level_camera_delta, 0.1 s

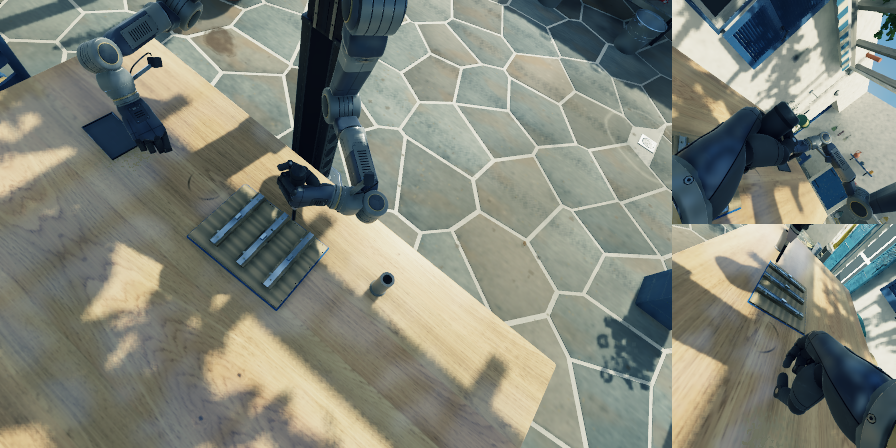R -336 814 579, 0 100 -1, 67 0 -74, 1, tips 18 35 106, 18 60 108, 6 44 74, -10 41 66, -22 40 59. L -16 664 454, -70 -7 71, 69 13 71, 0, tips 36 -64 103, 20 -36 71, 6 -34 70, -9 -30 66, -21 -29 64. Base. Camera 907, 15 89 42, 99 -17 0

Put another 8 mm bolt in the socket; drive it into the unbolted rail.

R504499496500500501499t500500500i500500501m500500500r500500500l500500499 L505501496500500500500t498498499i502492485m501491488r499487492l499489482 B501540501
